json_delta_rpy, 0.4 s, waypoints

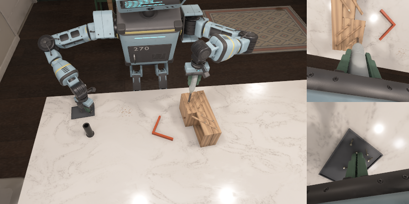R 330 -424 15, 0 0 -100, 54 84 0, 2. L 421 205 319, 4 -3 -100, 1 -100 3, 32. Base. Camera 1159 -60 1166, -60 4 -80, 8 100 -1

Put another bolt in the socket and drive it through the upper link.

{"right": {"position": {"x": -1.1, "y": -0.1, "z": 0.0}, "grip": 0.00}, "left": {"position": {"x": 5.6, "y": -4.5, "z": 0.0}, "rotation": {"roll": 1.6, "pitch": 1.9, "yaw": 0.0}, "grip": 0.01}, "base": {"forward": -0.1, "left": -0.1, "turn_left": 0.0}}
